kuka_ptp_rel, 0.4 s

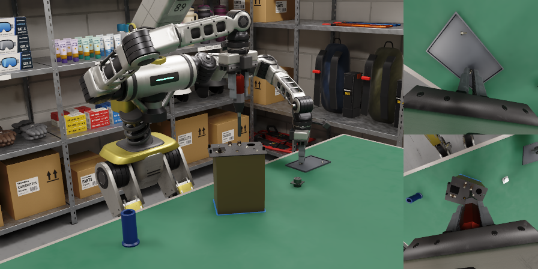R joints 118 4 -90 75 -63 99 -102, 413 45 1109, 0 0 -100, 9 100 0, 33. L joints 51 82 -73 104 -101 71 54, 356 430 785, 0 1 -100, 51 -86 0, 9. Torso joints 371. Base. Camera 1397 -947 1420, -73 62 -30, 66 75 -4

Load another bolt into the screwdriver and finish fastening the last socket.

R: GRIP(22.8)
L: PTP_REL {A1 -0.34, A2 1.47, A3 -0.02, A4 2.94, A5 -0.27, A6 -0.17, A7 1.68}
L: GRIP(9.3)
